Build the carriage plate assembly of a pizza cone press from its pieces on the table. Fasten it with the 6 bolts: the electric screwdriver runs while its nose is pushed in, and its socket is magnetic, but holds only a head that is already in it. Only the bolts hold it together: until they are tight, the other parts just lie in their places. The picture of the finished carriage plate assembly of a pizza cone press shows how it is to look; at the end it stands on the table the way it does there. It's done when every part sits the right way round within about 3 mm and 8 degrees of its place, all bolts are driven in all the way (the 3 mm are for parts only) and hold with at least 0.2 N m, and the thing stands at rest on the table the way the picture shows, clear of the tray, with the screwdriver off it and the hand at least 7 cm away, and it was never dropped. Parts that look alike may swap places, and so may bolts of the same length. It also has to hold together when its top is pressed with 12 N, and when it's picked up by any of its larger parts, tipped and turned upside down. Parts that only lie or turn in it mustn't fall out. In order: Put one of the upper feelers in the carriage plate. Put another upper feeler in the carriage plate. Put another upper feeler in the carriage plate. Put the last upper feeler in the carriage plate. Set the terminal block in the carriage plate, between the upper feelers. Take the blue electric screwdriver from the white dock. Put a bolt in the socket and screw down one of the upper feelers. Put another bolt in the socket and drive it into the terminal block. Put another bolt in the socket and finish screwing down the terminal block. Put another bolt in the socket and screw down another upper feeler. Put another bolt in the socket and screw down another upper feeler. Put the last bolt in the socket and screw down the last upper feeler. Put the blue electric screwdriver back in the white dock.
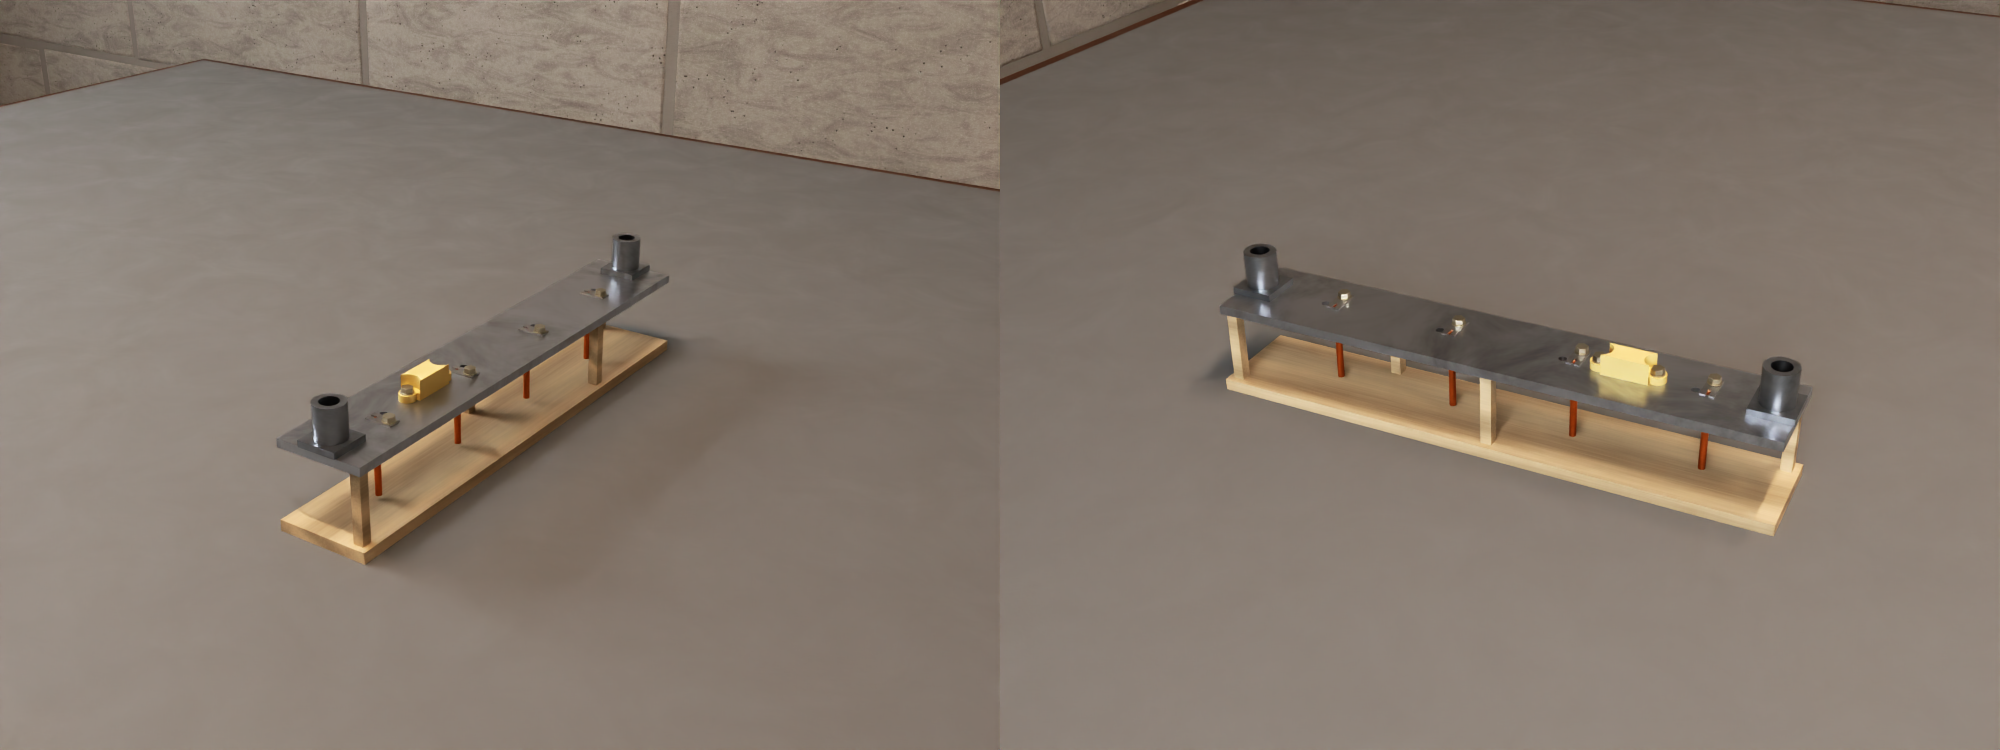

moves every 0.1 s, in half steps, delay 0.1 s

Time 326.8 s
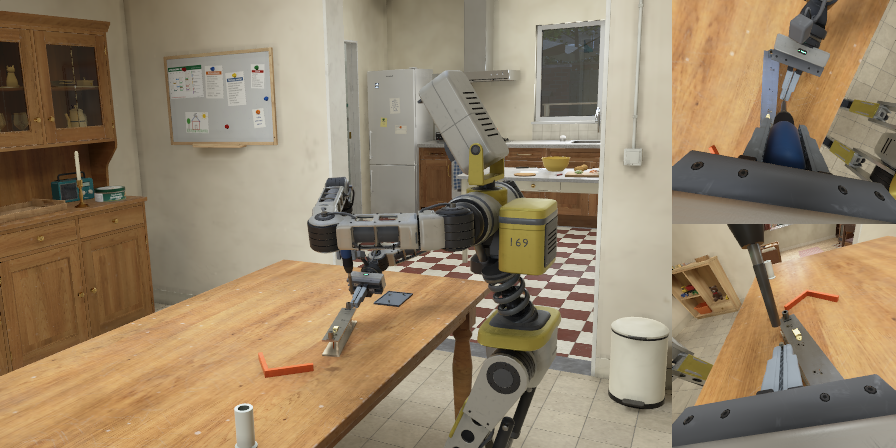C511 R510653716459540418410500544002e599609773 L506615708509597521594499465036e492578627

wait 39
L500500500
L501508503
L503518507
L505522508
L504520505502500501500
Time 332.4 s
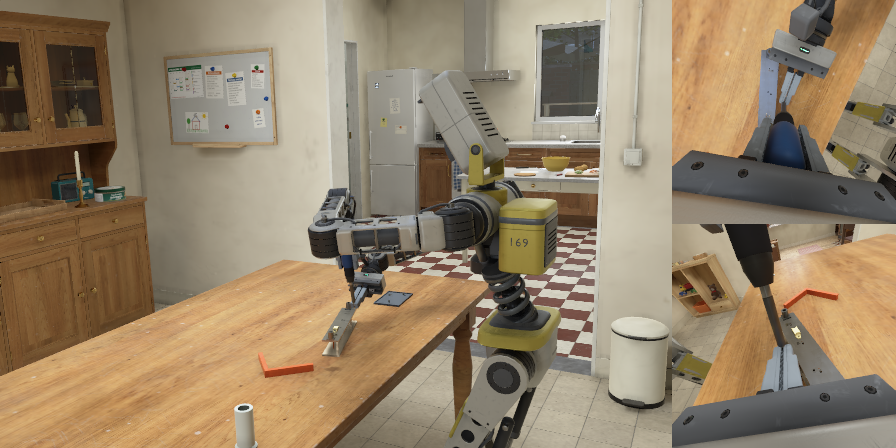C511 R510654717459542419410499544002e599608773 L507623710509597522594499465036e492582628

L501494498
L500496500
hold
hold
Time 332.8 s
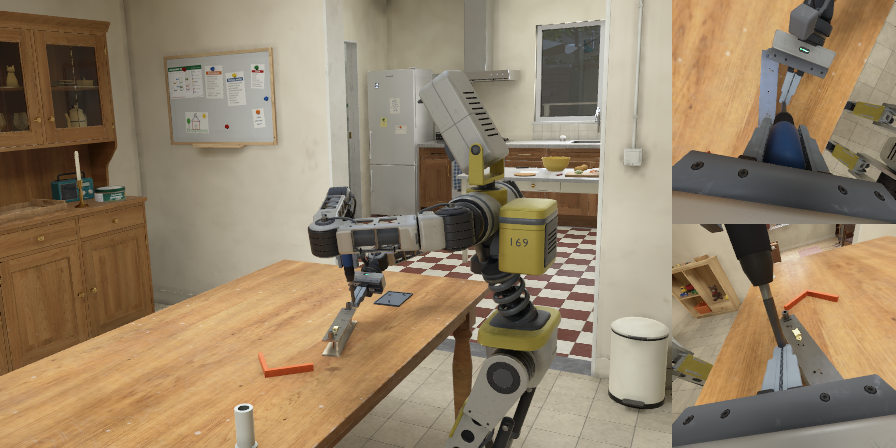C511 R510653716459541418410499544001e599608773 L507622709509597521593499464036e492581628

hold
hold
hold
hold
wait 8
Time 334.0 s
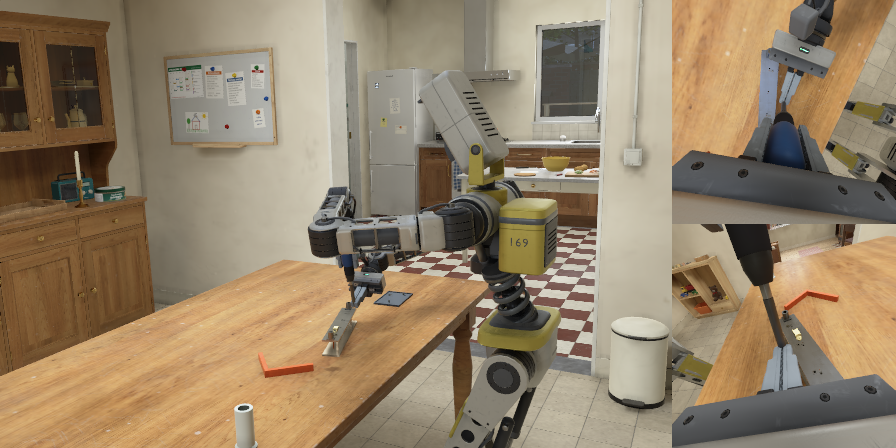C511 R510653716459541418410499544001e599609773 L507622709509597521593499464036e492581628

hold
hold
R500500500500498500514
R500500500500498500509
R500500500500500500500
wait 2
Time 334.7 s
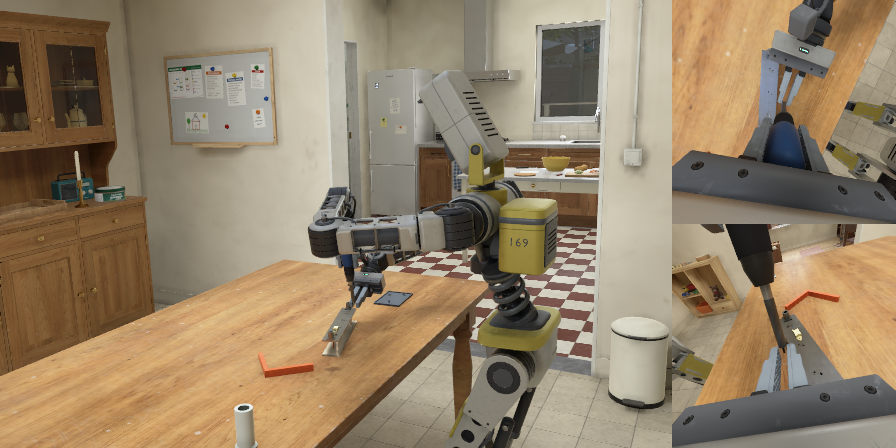C511 R510653716460540418410499544010e599609773 L506622710509597521593499464036e492581628

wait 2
R501500503 L501494498
R503498507 L499490497
R509492520e507484507 L490490493496500502500
R514488533504500498500 L479498489490500505500
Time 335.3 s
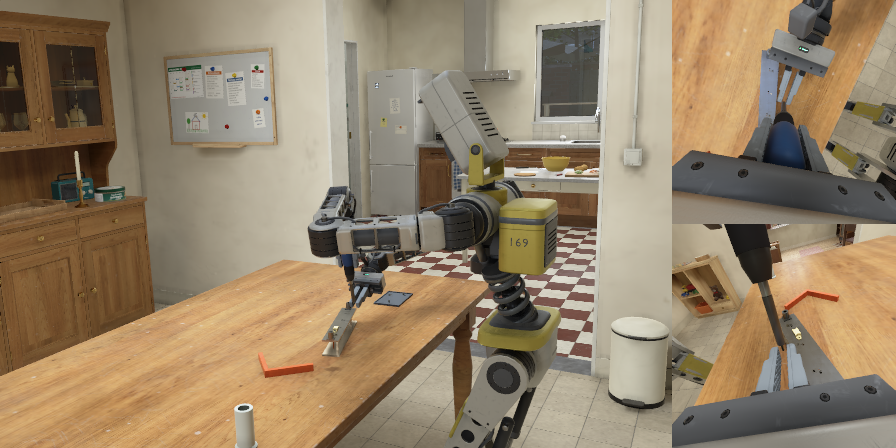C511 R510653717460541418410500544010e599608773 L507622709509597521593499464036e492581628

R518490552509502494500 L466512483480500509500
R525496568514502490500 L459528478476500511500
R528502582519502486500 L463536483478500512500
R531510592524502482500 L474538488483500508500
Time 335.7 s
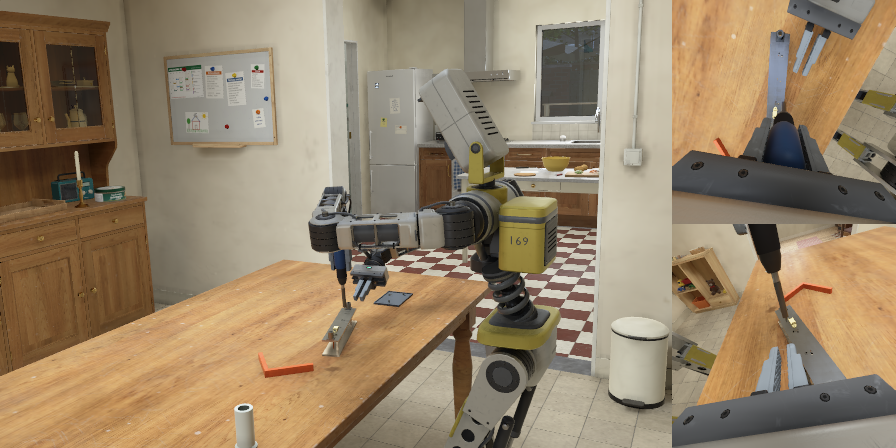C511 R514651728461547421411501545010e603602777 L500624706504600509594500465036e493579630

R535516601530504479500 L487530494490500505500
R538518608531506477500 L495518497
R540518607531506477500
R540516607533506478500 L500500500
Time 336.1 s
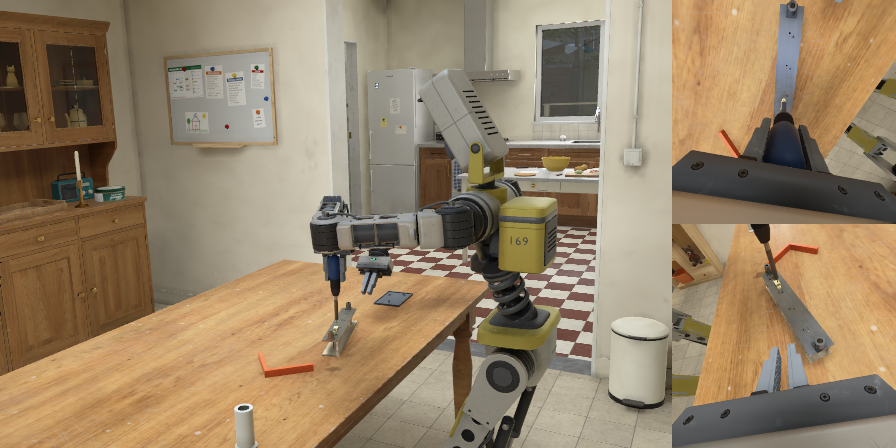C511 R521654749467567434412504548010e608594781 L496631704499600500594501465036e493580633

R539514606533506478500
R540516607533506478500e501470506
R539518609532506480500
R538516610534506481500
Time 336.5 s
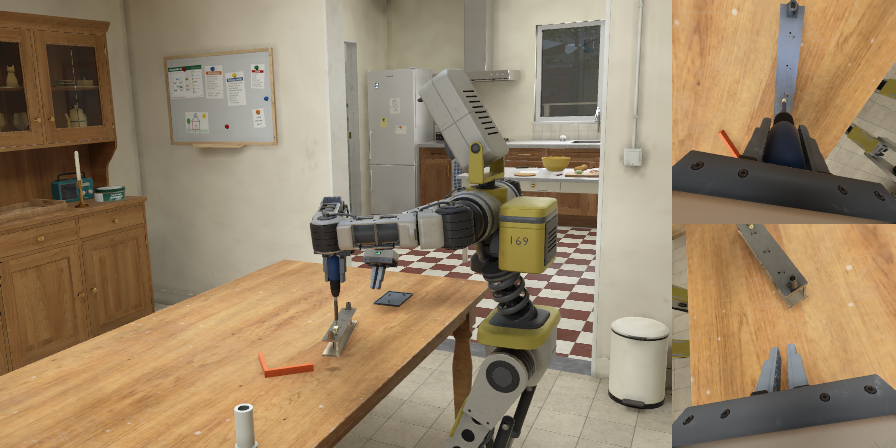C511 R530658773477586454416506553010e609588782 L496631704499600500594501465036e493580632

R538518608534506481500
R536516607534508481500
R537516605534508481500
R535514601533508483500
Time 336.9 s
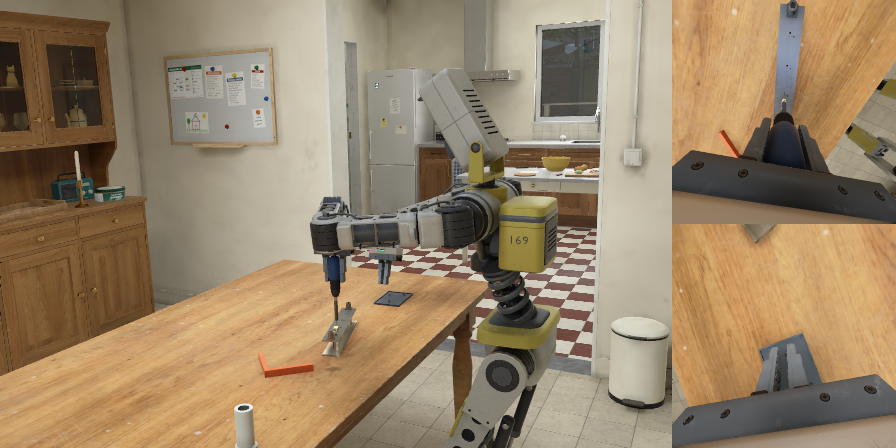C511 R539661796488597477419504559010e608585782 L496631704499600500594501465036e493580632

R531522584528506487500
R523532565521504490500
R515538539514502493500
R509536520509502497500
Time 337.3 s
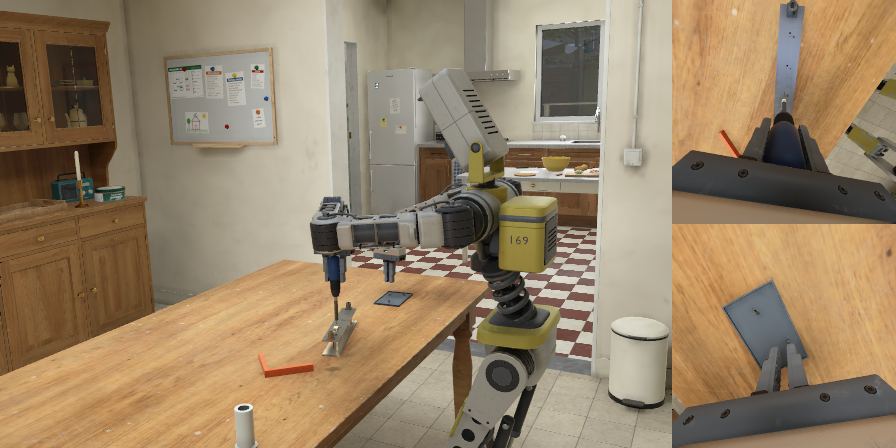C511 R546666815498600497423501563010e604586781 L496631704499600500594501465036e493580632

R505528508
R502518501
R498508499
R500502500
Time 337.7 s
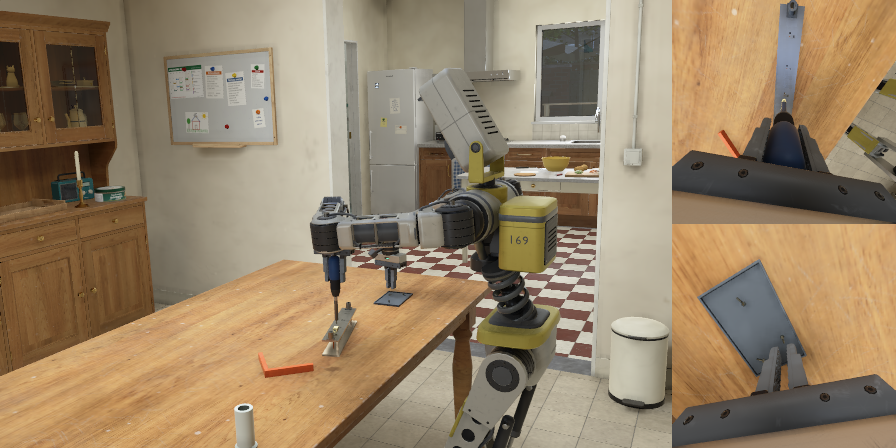C511 R547672817500600501423499564010e602589780 L496631704499600500594501465036e493580632

hold
hold
hold
hold
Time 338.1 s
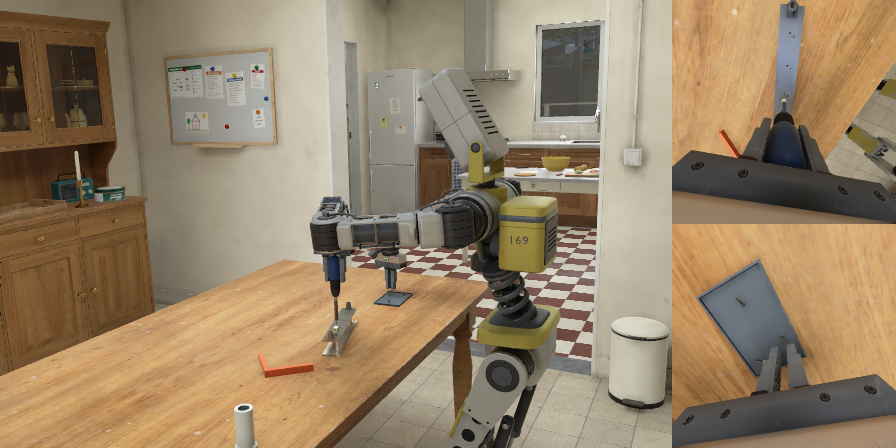C511 R547672817500600501423499564010e602589780 L496631704499600500594501465036e493580632

hold
hold
hold
hold
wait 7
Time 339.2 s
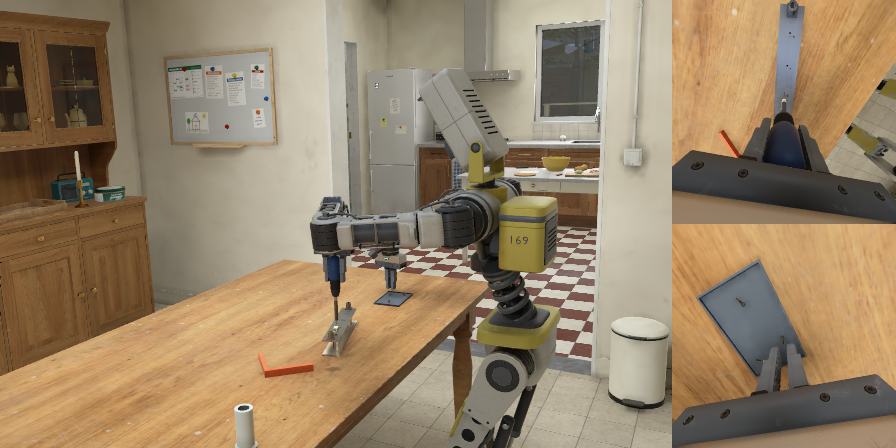C511 R547672817500600501423499564010e602589780 L496631704499600500594501465036e493580632

hold
hold
hold
hold
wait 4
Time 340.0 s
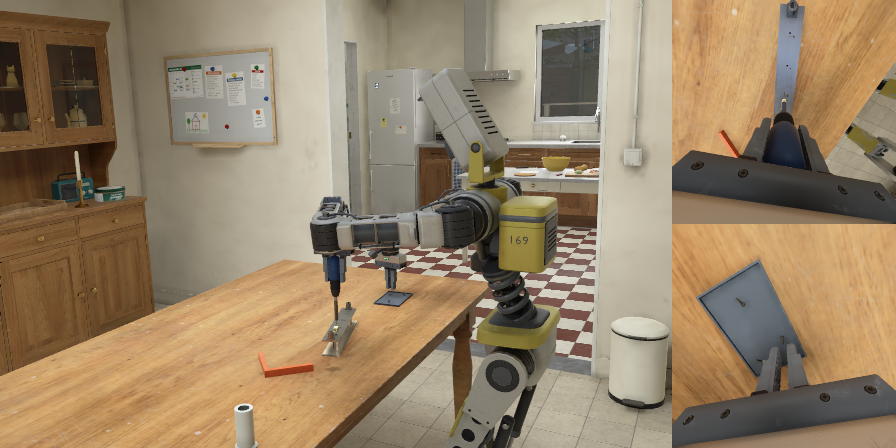C511 R547672817500600501423499564010e602589780 L496631704499600500594501465036e493580632

hold
hold
hold
hold
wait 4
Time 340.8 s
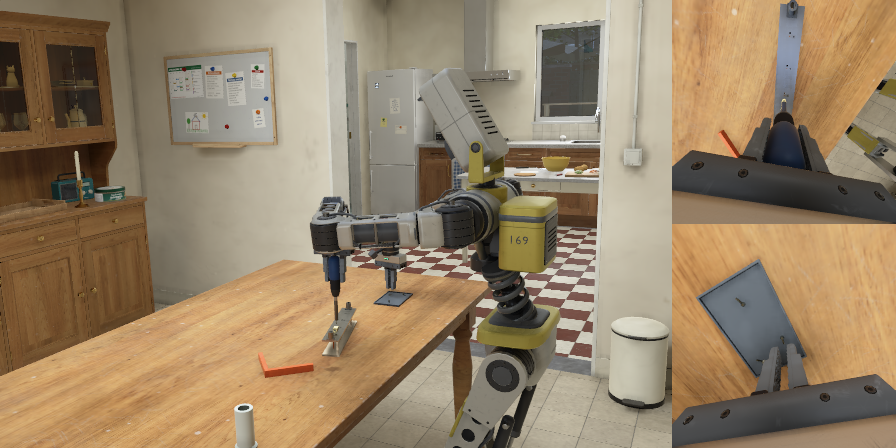C511 R547672817500600501423499564010e602589780 L496631704499600500594501465036e493580632

hold
hold
hold
hold
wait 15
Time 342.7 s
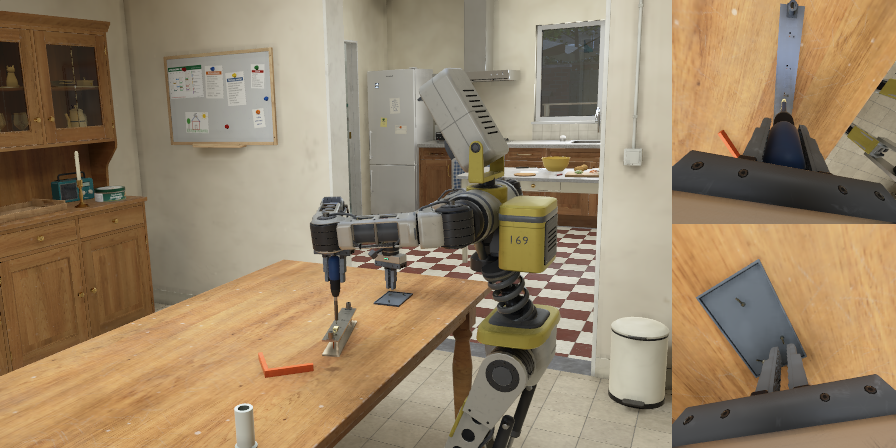C511 R547672817500600501423499564010e602589780 L496631704499600500594501465036e493580632

hold
hold
hold
hold
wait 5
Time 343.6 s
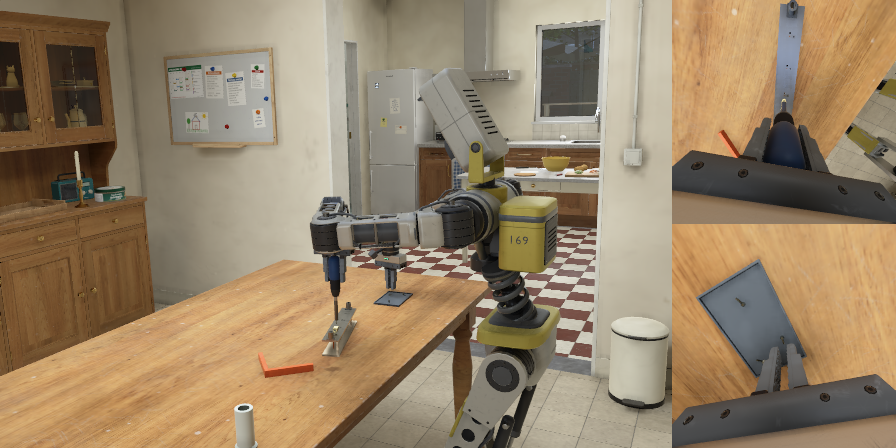C511 R547672817500600501423499564010e602589780 L496631704499600500594501465036e493580632

hold
hold
hold
hold
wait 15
